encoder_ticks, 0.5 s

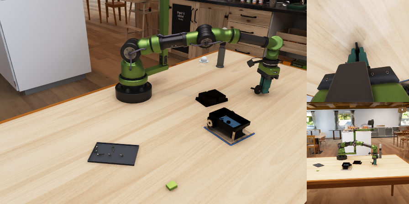R joints -41 73 30 33 -56 94 -30, 396 462 23, -1 0 -100, 86 -51 -1, 13. Camera 875 -647 553, -66 58 -48, 66 75 0
1581,2881,2387,2423,1406,3114,1704,13

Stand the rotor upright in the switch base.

1605,2813,2384,2512,1430,3093,1830,0
